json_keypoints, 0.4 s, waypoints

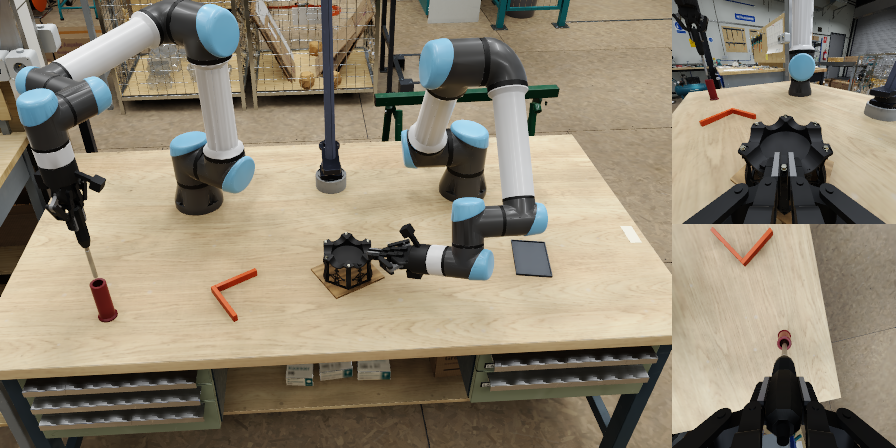R 546 -601 314, 0 2 -100, 97 -24 0, 28. L 477 94 105, -49 -84 -24, -86 50 -2, 6. Camera 1720 -78 1168, -79 4 -61, 6 100 -1
{"right": {"points": [546.2, -602.8, 434.3, 523.4, -595.1, 314.3, 569.5, -606.7, 314.3]}, "left": {"points": [535.6, 195.0, 133.0, 466.0, 100.6, 104.4, 488.5, 87.5, 104.8]}}

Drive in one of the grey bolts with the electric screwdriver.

{"right": {"points": [546.2, -602.7, 435.1, 530.0, -596.7, 315.1, 562.9, -605.0, 315.0]}, "left": {"points": [535.6, 195.0, 132.9, 467.1, 100.0, 104.2, 487.5, 88.1, 104.6]}}
